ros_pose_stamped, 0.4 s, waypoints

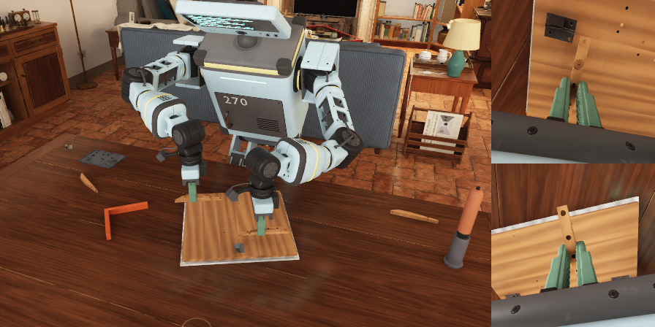R 566 -13 81, 0 1 -100, -91 -42 -1, 10. L 612 216 56, 0 0 -100, -91 -42 0, 10. Base. Camera 1484 484 784, -82 -29 -50, -34 94 1
right_pose: {position: {x: 0.5655, y: -0.0127, z: 0.0814}, orientation: {x: -0.844, y: 0.536, z: 0.002, w: 0.005}}
right_gripper: {position: 0.0101}
left_pose: {position: {x: 0.6123, y: 0.2163, z: 0.0558}, orientation: {x: -0.844, y: 0.537, z: -0.001, w: 0.001}}
left_gripper: {position: 0.0101}
base: {forward: 0.0000, left: 0.0000, turn_left: 0.000}

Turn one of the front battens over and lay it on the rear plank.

right_pose: {position: {x: 0.5656, y: -0.0129, z: 0.0814}, orientation: {x: -0.844, y: 0.536, z: 0.002, w: 0.005}}
right_gripper: {position: 0.0000}
left_pose: {position: {x: 0.6091, y: 0.2233, z: 0.0350}, orientation: {x: -0.844, y: 0.537, z: -0.001, w: 0.001}}
left_gripper: {position: 0.0000}
base: {forward: 0.0000, left: -0.0001, turn_left: 0.000}
